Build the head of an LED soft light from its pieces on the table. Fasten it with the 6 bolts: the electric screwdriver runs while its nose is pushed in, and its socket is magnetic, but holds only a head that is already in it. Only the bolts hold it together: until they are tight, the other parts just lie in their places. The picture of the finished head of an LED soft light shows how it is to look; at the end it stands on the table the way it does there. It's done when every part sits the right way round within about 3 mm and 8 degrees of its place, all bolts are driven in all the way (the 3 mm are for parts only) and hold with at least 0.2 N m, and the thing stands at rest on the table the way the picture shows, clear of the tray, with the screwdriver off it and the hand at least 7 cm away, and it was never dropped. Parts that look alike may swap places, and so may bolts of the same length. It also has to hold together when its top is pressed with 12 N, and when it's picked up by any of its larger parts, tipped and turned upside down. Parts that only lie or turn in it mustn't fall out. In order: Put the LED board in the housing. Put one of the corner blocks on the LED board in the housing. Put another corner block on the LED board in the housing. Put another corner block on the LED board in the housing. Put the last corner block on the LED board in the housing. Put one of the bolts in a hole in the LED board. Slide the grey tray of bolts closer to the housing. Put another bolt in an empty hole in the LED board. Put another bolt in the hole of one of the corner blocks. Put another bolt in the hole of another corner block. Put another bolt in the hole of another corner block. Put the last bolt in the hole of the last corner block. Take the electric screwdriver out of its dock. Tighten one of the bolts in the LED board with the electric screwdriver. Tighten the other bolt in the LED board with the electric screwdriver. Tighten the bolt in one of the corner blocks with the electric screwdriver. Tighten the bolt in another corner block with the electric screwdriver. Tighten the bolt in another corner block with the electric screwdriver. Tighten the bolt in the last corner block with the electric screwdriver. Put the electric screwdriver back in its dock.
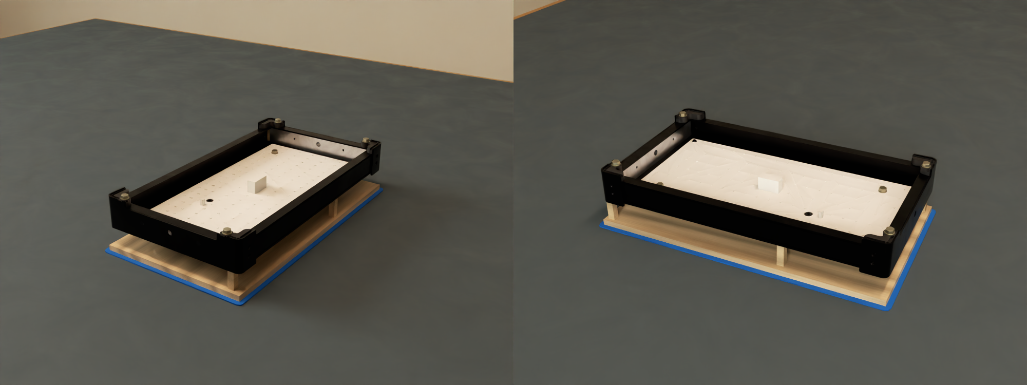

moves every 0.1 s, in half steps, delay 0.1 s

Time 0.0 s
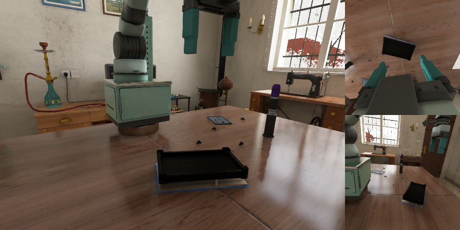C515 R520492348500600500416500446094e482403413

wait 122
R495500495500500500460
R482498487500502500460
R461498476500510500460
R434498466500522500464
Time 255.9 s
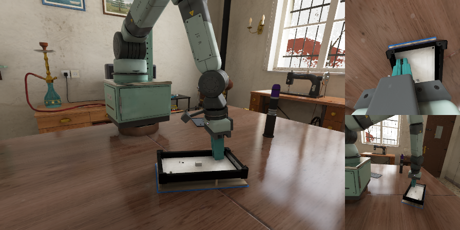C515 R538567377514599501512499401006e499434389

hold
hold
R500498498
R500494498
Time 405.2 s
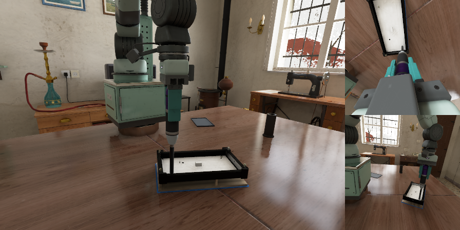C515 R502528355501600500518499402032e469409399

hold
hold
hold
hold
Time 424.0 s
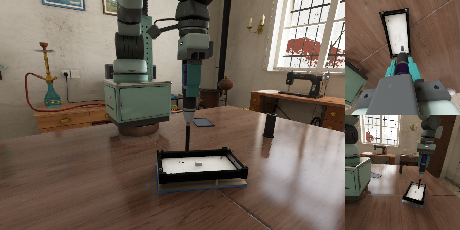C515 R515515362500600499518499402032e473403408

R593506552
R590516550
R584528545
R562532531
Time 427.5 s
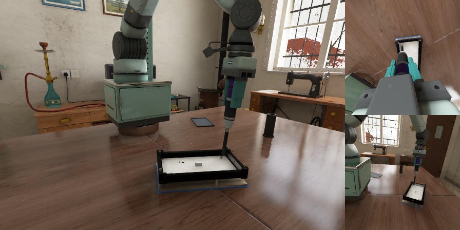C515 R545526377492600500518501402032e495412408

R504502501
hold
hold
hold
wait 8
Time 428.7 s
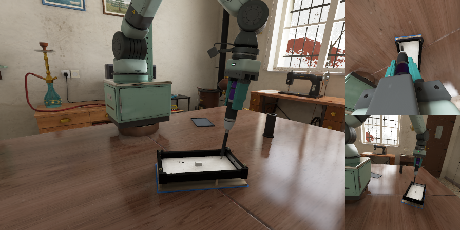C515 R546527377489599500518502402032e499415408

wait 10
R500500500
hold
R500502500
hold
R500500500
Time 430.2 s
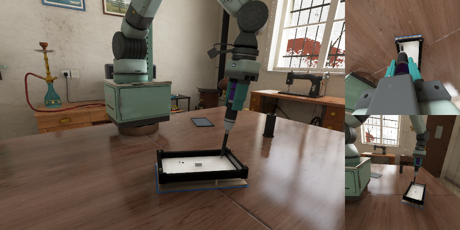C515 R546527377489599500518502402032e499415407

R500500500
R500502500
hold
R500502500
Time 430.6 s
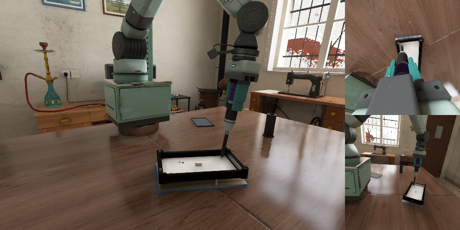C515 R546527377489599500518502402032e499415407

hold
hold
R500500500
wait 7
R500500498500510500500
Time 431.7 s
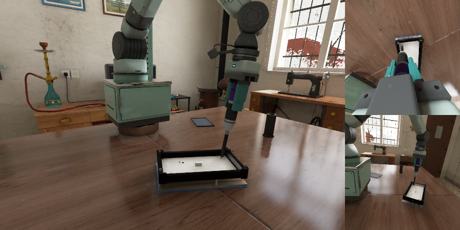C515 R546527377489599500518502402032e499415407

R499500496500524500500
R499500496500530500500
R499500496500532500500
R499500496500534502500
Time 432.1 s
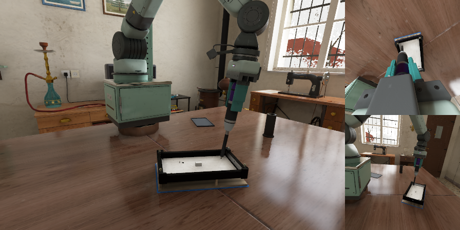C515 R546527376489599502502502400032e499415407

R499500494500534500500
R501498496498524500500
R500498498
hold
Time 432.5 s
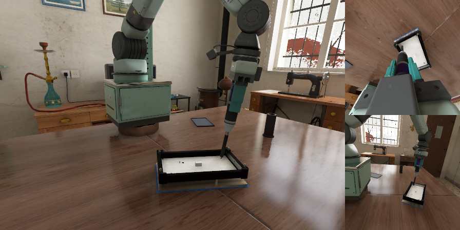C515 R545528376489599504482501402032e500416407

hold
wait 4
R498498500500500498500
R490498503497500493500
R481498505496500487500
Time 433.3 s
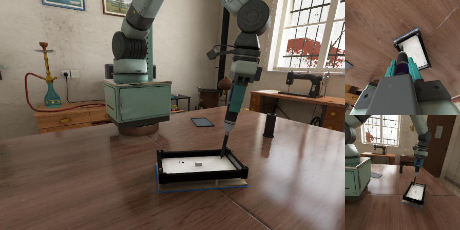C515 R545528376490599503482502402032e500416407

R479498507496500485500
R481500507496500487500
R489500504
R496500501
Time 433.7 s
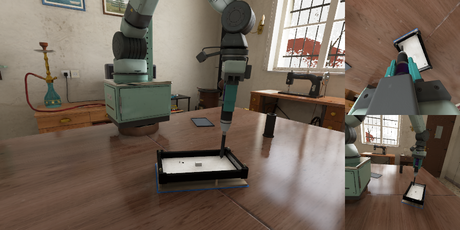C515 R541528377499600500482500402032e494411409

hold
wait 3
R500502500
R500506500
hold
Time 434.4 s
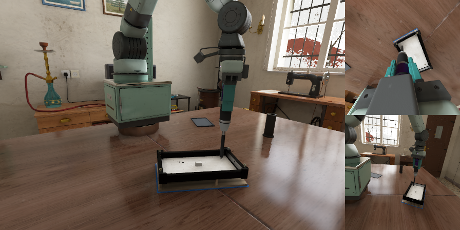C515 R541528377500600500482500402032e494411409

R498506502
hold
R498506500
R500506500
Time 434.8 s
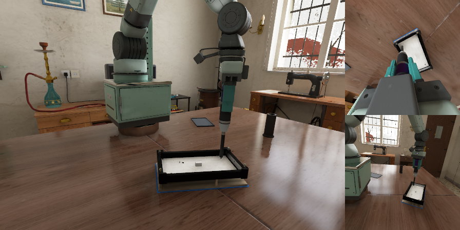C515 R541528377500600500482500402032e494411409

R500506500
R500506500
hold
R498508500
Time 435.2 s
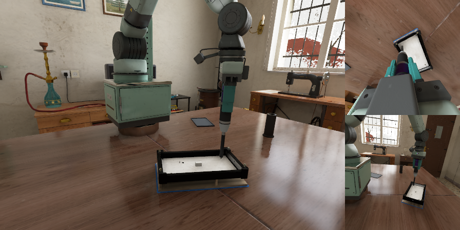C515 R541528377500600500482500402032e494411409

hold
hold
hold
hold
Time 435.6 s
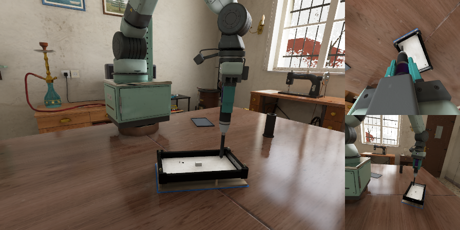C515 R541529377500600500482500402032e494411409

hold
R500506500
R500508500
hold
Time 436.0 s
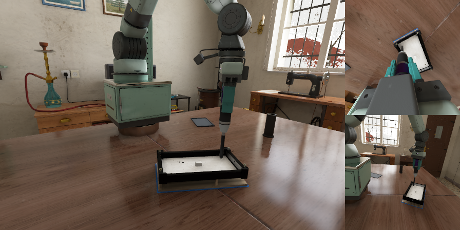C515 R541529377500600500482500402032e494411409

hold
hold
hold
hold
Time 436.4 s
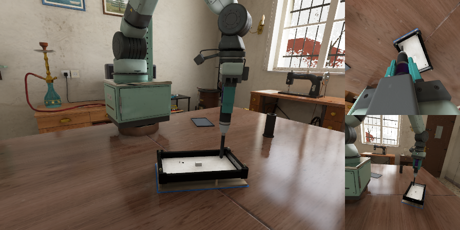C515 R541529377500600500482500402032e494411409

R498508500
hold
hold
hold
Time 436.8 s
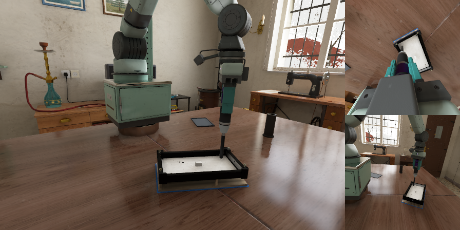C515 R541529377500600500482500402032e494411408

hold
hold
hold
R500508500
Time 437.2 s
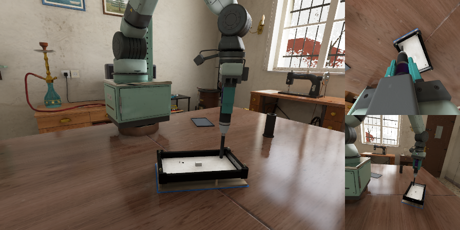C515 R541529377500600500482500402032e494411408

hold
hold
hold
hold
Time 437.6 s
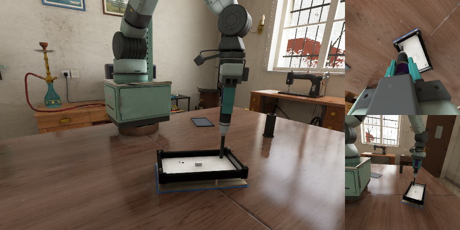C515 R541529377500600500482500402032e495412408

hold
R498508502
hold
hold
